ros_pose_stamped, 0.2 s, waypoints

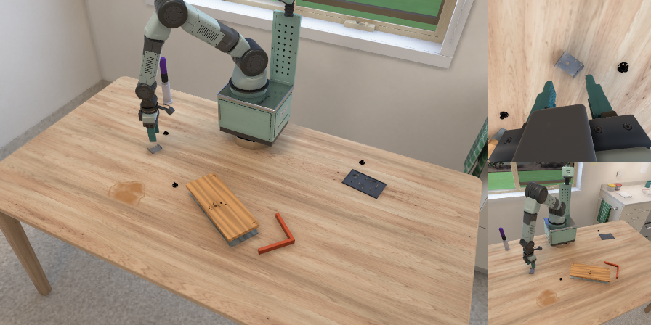R 274 -331 83, 0 0 -100, -91 -42 0, 50. Camera 1369 608 1160, -68 -32 -66, -44 90 1
pose: {position: {x: 0.2740, y: -0.3306, z: 0.0833}, orientation: {x: -0.844, y: 0.537, z: 0.002, w: 0.000}}
gripper: {position: 0.0496}

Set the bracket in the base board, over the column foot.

pose: {position: {x: 0.2678, y: -0.3317, z: 0.0788}, orientation: {x: -0.948, y: 0.318, z: 0.002, w: 0.000}}
